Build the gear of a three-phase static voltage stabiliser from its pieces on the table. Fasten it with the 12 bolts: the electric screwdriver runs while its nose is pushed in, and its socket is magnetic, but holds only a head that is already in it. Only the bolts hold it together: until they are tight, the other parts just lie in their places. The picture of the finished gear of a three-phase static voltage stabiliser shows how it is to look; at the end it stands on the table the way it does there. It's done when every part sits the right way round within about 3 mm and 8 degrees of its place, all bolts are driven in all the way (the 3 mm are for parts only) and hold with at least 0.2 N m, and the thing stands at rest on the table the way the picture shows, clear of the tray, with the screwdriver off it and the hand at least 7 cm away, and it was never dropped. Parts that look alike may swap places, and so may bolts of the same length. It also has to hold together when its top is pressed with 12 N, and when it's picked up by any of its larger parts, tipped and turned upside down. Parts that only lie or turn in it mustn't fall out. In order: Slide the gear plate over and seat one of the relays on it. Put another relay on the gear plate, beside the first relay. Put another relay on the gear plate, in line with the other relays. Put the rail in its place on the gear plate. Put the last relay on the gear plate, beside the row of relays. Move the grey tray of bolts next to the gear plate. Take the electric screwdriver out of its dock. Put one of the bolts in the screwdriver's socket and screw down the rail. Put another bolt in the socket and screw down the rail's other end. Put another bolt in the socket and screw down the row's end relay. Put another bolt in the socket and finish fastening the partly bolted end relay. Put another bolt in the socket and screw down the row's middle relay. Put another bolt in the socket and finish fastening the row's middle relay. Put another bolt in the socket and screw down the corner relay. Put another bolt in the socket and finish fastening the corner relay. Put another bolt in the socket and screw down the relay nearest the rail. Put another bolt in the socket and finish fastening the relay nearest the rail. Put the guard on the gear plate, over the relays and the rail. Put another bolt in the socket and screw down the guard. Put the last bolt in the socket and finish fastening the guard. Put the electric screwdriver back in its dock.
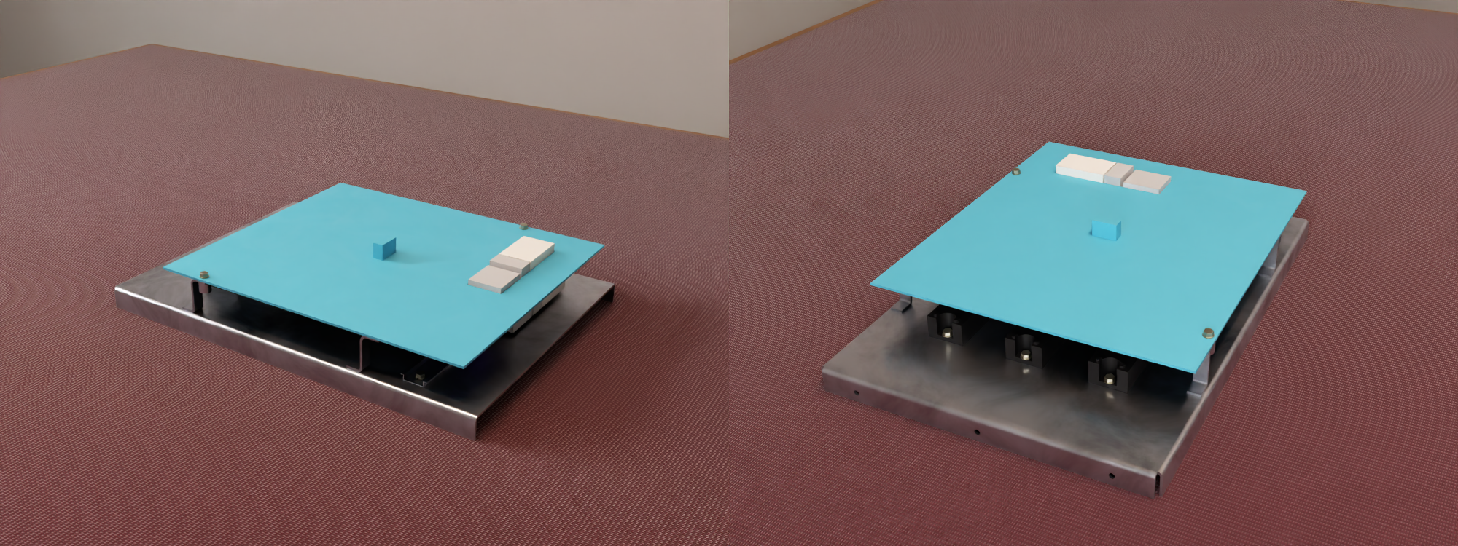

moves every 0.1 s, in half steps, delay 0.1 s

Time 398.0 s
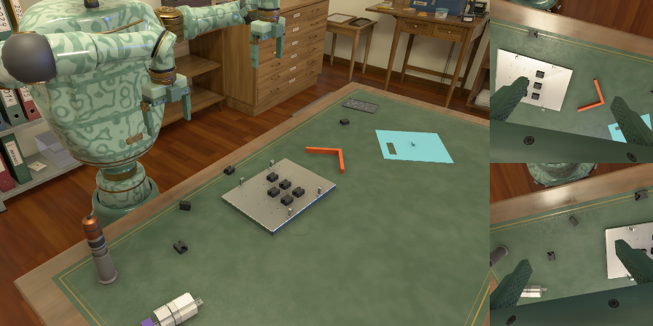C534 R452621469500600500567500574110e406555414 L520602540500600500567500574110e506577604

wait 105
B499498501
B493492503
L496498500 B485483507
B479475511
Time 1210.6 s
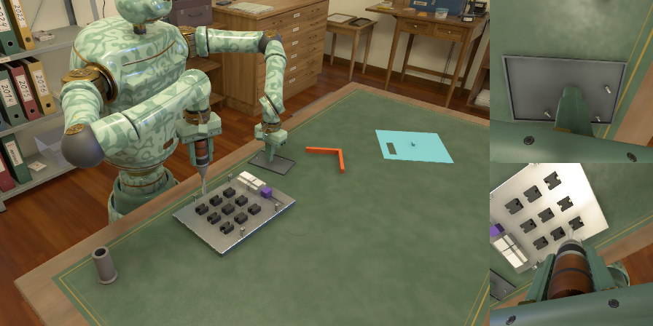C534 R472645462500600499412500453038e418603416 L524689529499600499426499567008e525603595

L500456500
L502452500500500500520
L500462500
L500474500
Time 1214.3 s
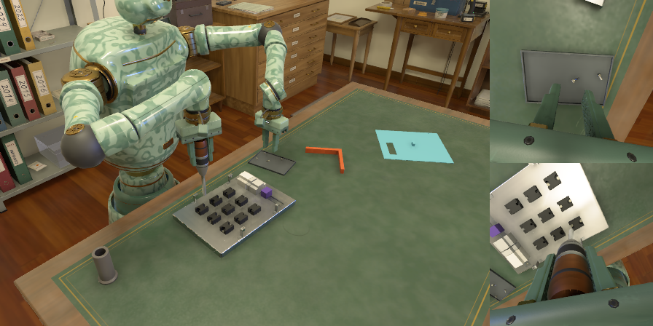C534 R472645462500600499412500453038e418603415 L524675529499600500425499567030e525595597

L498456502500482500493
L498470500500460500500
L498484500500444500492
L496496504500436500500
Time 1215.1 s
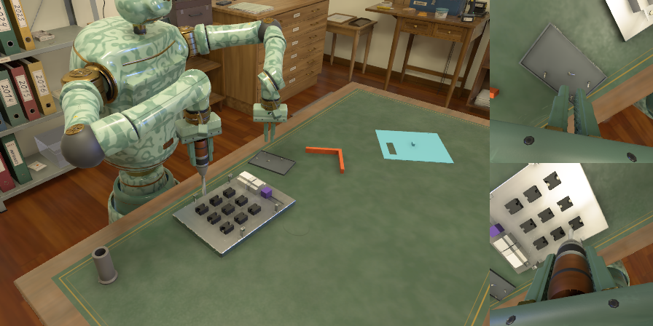C534 R472645462501600499412500453038e418603416 L523670529500600499400499491009e525595600

L494510504500430500500
L494512504500430500500
L496514504500430500500
L496516502500428500500
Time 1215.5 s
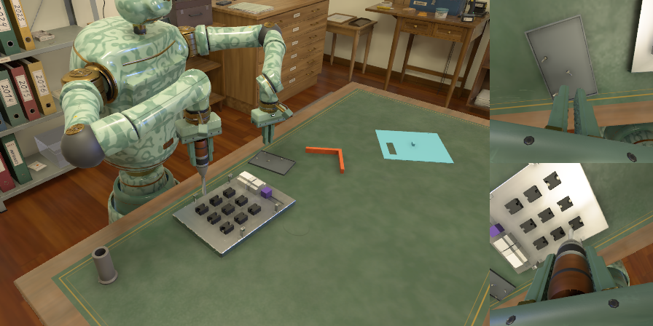C534 R472645462501600499412500453038e418603415 L522672530500600499420499440009e525600601

L496518502500428500500
L496522502500430500500
L494524502500430500500
L494526502500432500500
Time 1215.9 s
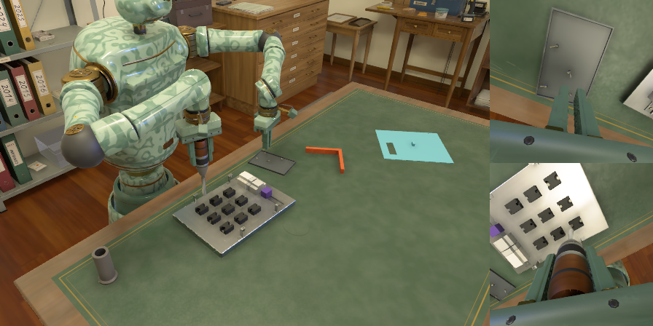C534 R472645462501600499412500453038e418603416 L521677530500600500463499407009e525606601

L494530502500444500500
L496538504500462500500
L496536502500478500500e498518494
L496528500
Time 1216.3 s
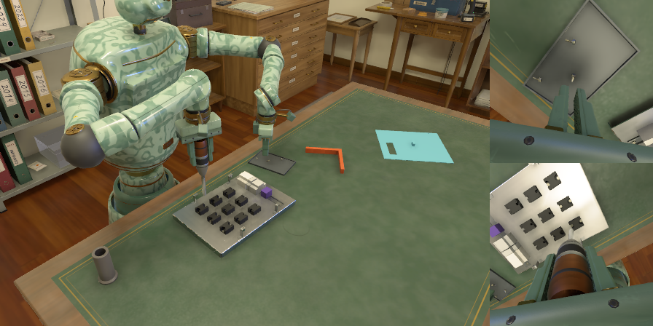C534 R472645462501600499412500453038e418603416 L520685530500600500494500400009e525611600

L498516500
hold
hold
hold
hold
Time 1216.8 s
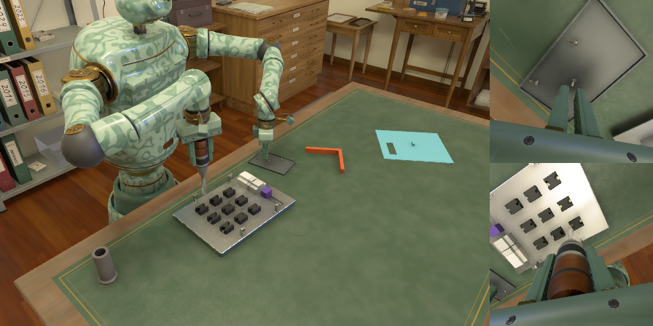C534 R472645462501600499412500453038e418603416 L520687530500600500494500400009e525612600

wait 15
L500500500
L500504500
L502506500
L504508500
L502508500
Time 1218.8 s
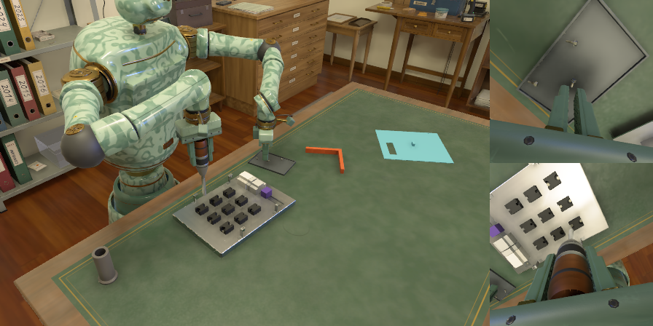C534 R472645462501600499412500453038e418603416 L521689530500600500494500400009e524613600

L500508502
L500508502
L500508502
L498508500
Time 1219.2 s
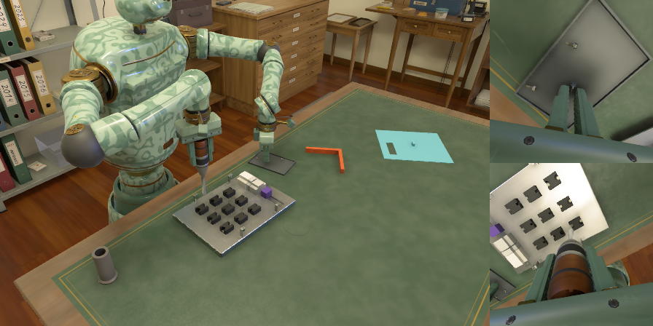C534 R472645462501600499412500453038e418603416 L521691530500600500494500400009e524614600

L498506500
hold
L500498500
hold
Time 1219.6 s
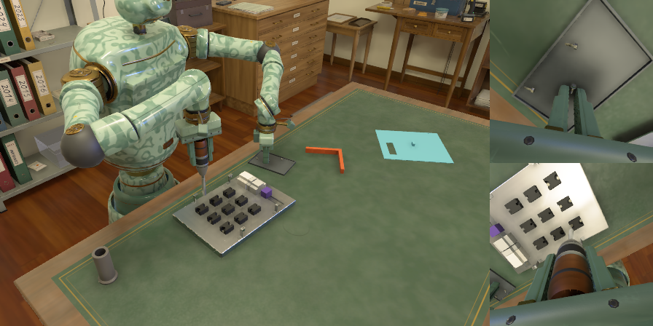C534 R472645462501600499412500453038e418603416 L521692530500600500494500400009e524615599

hold
L498500502
hold
hold
L498498502500500500491
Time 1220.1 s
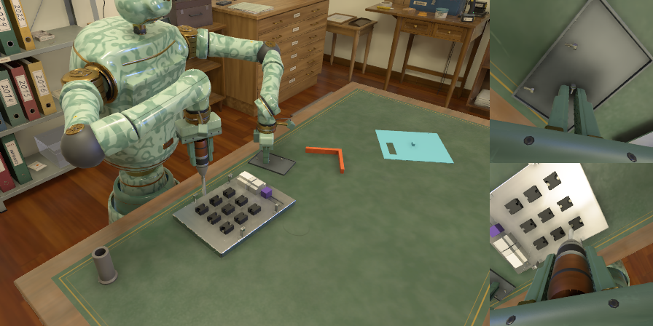C534 R472645462501600499412500453038e418603416 L521692530500600500494500400009e524615599

hold
hold
L500500500
hold
